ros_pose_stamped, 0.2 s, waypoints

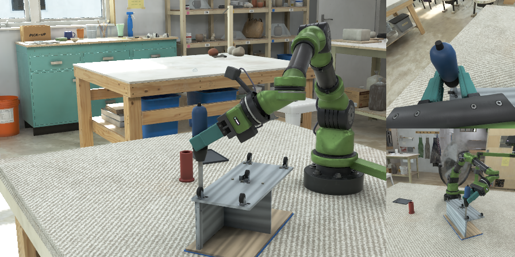R 537 171 249, 57 -63 -53, -74 -67 0, 32. Camera 1087 1149 540, -46 -85 -23, -88 48 -2
pose: {position: {x: 0.5369, y: 0.1705, z: 0.2490}, orientation: {x: 0.800, y: -0.356, z: 0.441, w: 0.196}}
gripper: {position: 0.0324}

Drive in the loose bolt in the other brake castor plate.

pose: {position: {x: 0.5388, y: 0.1694, z: 0.2460}, orientation: {x: 0.799, y: -0.357, z: 0.443, w: 0.197}}
gripper: {position: 0.0002}
